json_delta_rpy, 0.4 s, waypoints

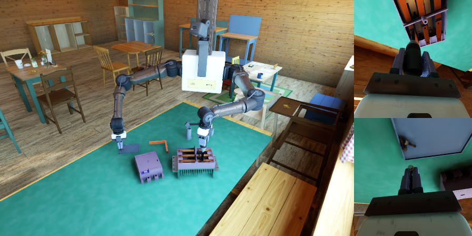R 492 -512 67, 19 8 -98, -36 93 0, 4. L 593 71 280, 1 1 -100, -96 29 0, 37. Base. Camera 1560 101 1024, -84 -16 -53, -19 98 0

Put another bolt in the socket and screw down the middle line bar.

{"right": {"position": {"x": -0.4, "y": -0.2, "z": 0.0}, "rotation": {"roll": 0.0, "pitch": 0.1, "yaw": 0.0}, "grip": 0.00}, "left": {"position": {"x": -0.3, "y": 1.8, "z": 35.1}, "rotation": {"roll": 0.1, "pitch": -0.4, "yaw": 0.0}, "grip": 0.00}, "base": {"forward": 0.0, "left": -0.1, "turn_left": 0.0}}
